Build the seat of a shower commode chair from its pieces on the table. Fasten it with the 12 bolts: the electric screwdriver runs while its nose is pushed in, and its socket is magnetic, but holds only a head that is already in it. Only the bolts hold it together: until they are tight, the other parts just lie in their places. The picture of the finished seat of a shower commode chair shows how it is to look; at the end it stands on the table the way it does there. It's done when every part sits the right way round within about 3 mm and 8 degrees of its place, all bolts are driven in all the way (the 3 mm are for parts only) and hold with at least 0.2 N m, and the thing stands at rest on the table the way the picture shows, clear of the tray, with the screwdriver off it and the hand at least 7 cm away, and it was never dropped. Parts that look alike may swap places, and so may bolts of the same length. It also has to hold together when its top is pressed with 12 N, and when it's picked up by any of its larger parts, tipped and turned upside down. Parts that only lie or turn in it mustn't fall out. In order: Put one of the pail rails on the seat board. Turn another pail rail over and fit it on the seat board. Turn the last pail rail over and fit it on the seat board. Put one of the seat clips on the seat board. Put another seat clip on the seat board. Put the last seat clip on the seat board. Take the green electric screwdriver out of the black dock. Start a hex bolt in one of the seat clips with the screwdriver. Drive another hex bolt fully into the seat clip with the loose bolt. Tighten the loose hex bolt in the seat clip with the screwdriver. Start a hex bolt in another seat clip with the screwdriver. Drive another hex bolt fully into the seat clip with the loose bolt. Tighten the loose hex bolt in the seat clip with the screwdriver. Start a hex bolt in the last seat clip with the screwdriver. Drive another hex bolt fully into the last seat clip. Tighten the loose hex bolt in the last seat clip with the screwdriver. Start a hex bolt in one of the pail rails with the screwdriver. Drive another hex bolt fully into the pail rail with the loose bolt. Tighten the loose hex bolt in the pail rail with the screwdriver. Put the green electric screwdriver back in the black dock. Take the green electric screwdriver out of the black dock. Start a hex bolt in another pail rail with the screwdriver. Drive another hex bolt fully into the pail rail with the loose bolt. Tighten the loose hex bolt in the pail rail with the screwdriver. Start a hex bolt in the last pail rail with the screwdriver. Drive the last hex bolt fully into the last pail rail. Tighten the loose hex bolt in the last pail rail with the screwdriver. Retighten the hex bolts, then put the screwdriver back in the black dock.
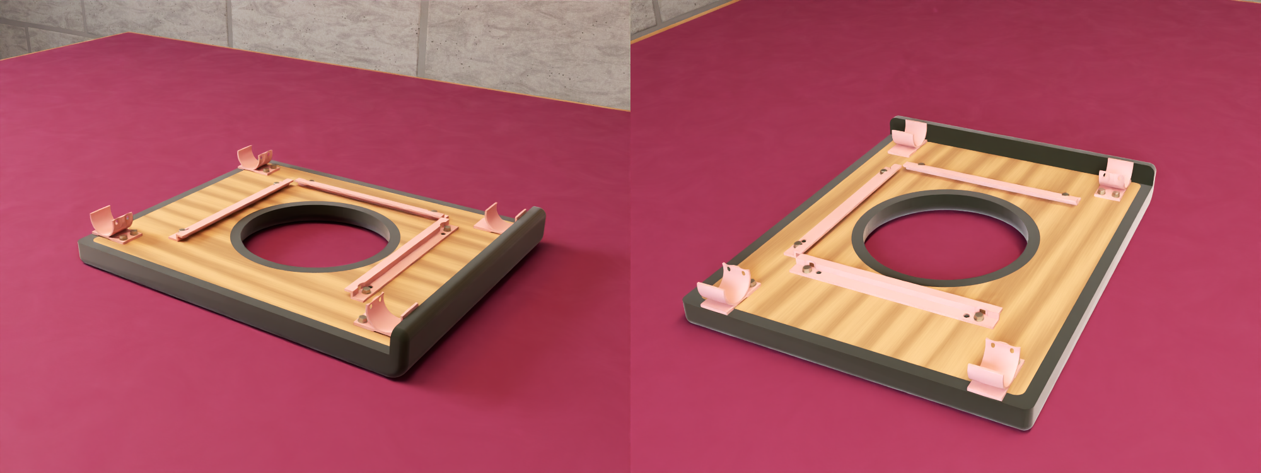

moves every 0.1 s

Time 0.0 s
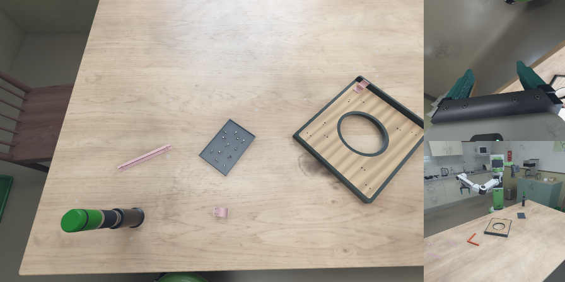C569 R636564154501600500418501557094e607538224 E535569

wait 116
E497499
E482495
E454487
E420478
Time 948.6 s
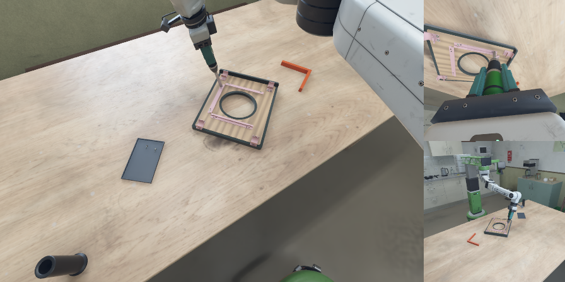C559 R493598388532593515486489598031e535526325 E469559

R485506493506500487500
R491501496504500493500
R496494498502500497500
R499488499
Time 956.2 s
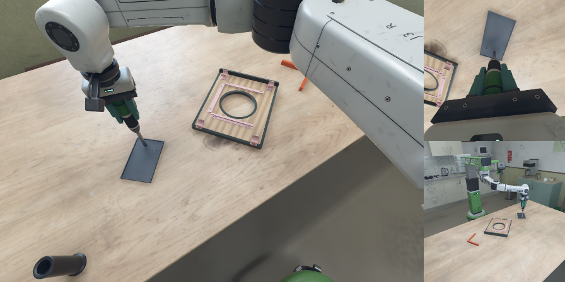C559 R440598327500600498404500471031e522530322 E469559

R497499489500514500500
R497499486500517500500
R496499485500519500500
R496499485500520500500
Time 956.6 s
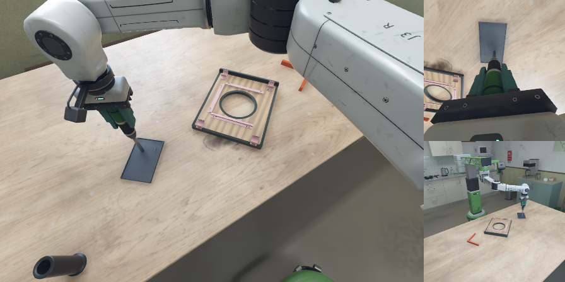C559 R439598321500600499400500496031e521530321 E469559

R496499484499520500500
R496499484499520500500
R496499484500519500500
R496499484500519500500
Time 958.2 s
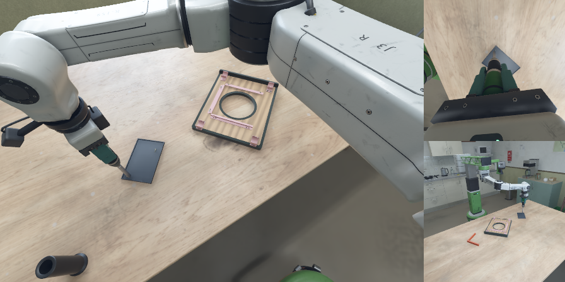C559 R432600301499600499433500574031e513532318 E469559

R493499497
R493499497
R495499498
R497499499
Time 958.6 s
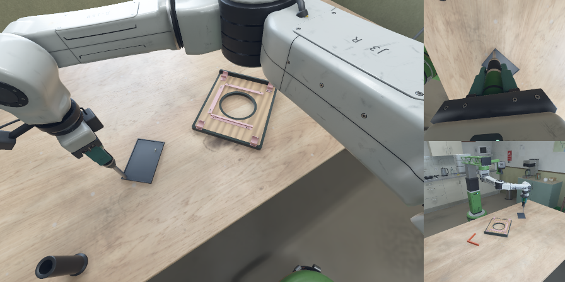C559 R429600300500600499433500574031e511532317 E469559

R500496501
R502492502
R505489505
R507489507
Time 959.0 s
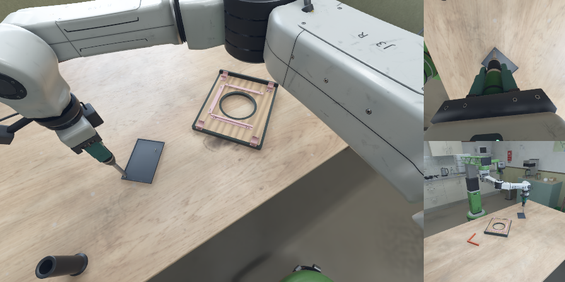C559 R431597301499600499433500574031e512531317 E469559

R508490507
R506493506
R503496503
hold
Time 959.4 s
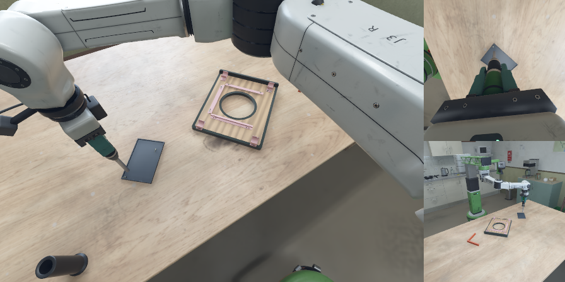C559 R433595303499600499433500574031e514529319 E469559

R501498500
hold
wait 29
R501499500500500501500
R506499500499500505500
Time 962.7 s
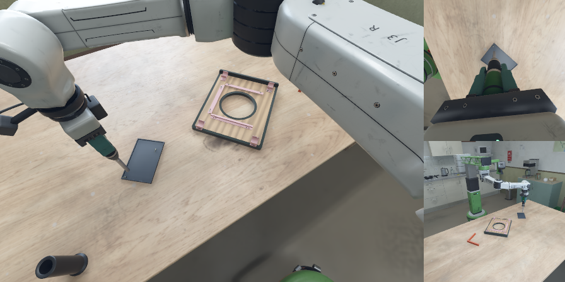C559 R433595304499600499433500574031e515529319 E469559

R513501501498500510500
R525506503497499520500
R535511502496499528500
R540515502495499532500e603536507
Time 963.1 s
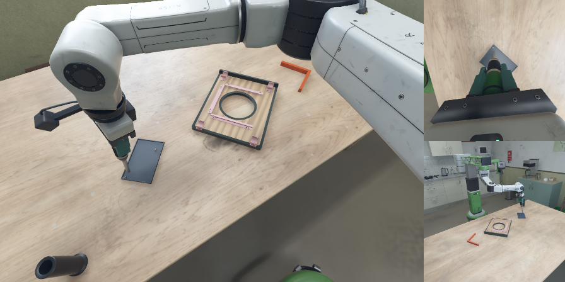C559 R443598305472596495435485574031e540537325 E469559

R539520501494498533500e603537493
R536525501494498533500
R533528500495498533500
R525528500496499529500
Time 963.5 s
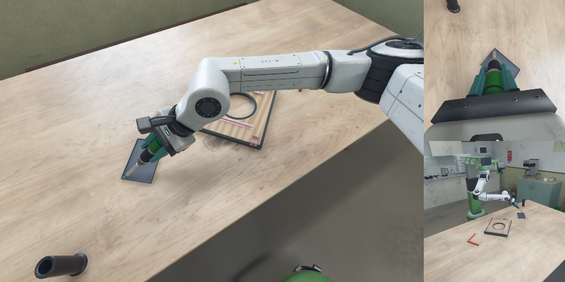C559 R458608305431571487446461575031e581559315 E469559

R518524501497500524500
R510518501498500515500
R504512500500500507500
R501507499500500502500
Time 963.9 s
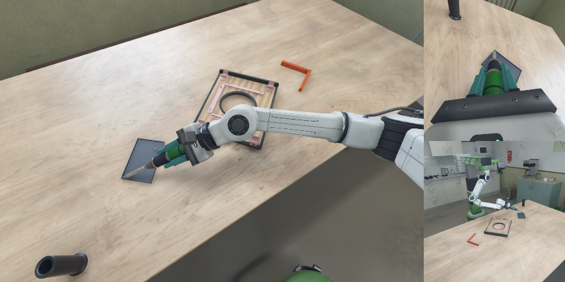C559 R462616305416552486457451576031e593579297 E469559

R501504500
R499501499
R498500498
R496499498
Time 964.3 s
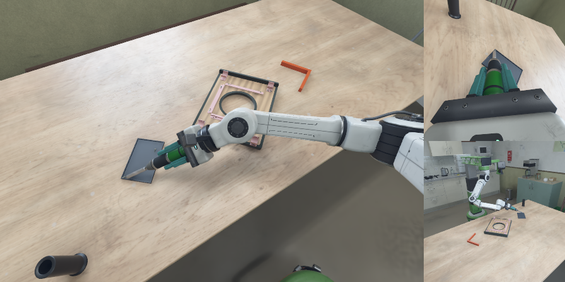C559 R462617305416552486457451576031e592580297 E469559

R496499498
R495499498499500500500
R496499498498500500500
R497499498492503499500
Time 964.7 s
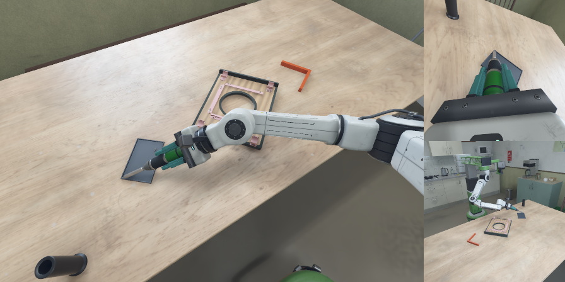C559 R461617305415552487458452577031e591579298 E469559

R497499498485508498500
R497500498478513497500
R498500498472516496500
R498500498468518496500
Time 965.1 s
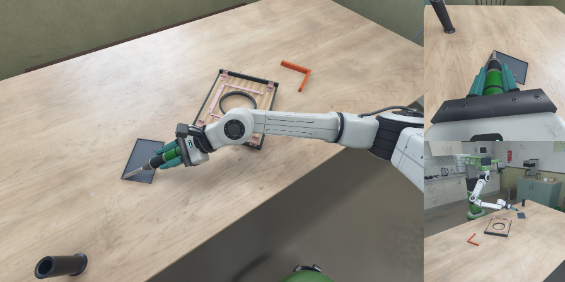C560 R465621306416552487472479594031e596582300 E469559

R498500498467520496500
R498499498467520496500
R499499498467519495500
R498499498467519495500
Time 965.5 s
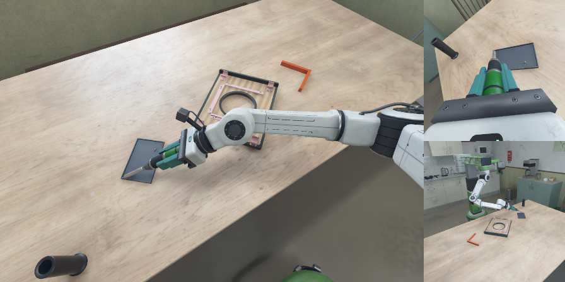C559 R461617305416552487501526597031e591576300 E469559

R498500498467520496500e499501500
R498499498467520496500
R498499498467520495500e498502500
R498499499467519495500
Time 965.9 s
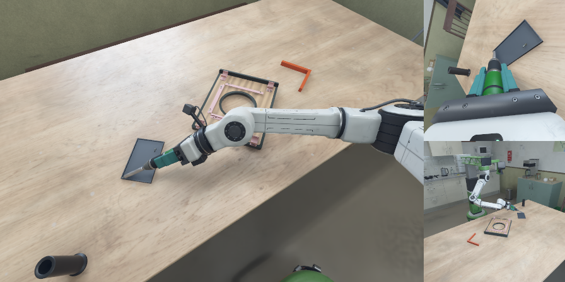C559 R460617305416552488530565570031e591575301 E469559

R498500499467519496500
R498500499467520496500
R498499498467520495500
R497498499469519495500
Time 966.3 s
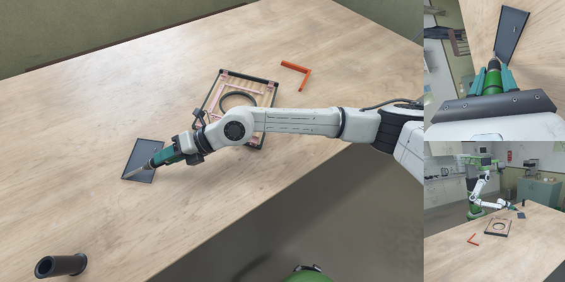C559 R460617305416553488549584522031e591575301 E469559

R497498499472517496500
R497498499479513497500
R498498498486508499500
R499496499493504500500
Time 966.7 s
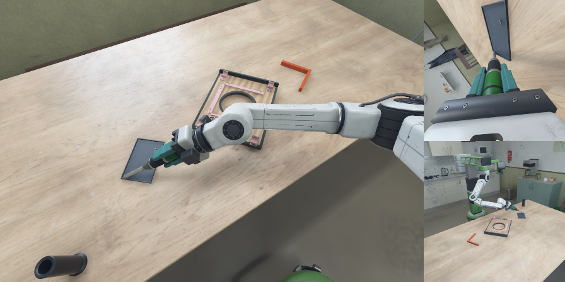C559 R460616305417554488555582486031e590573303 E469559

R501494499497501500500e501492505
R498486497499500495500
R493479495501500487500
R483472493504499478500
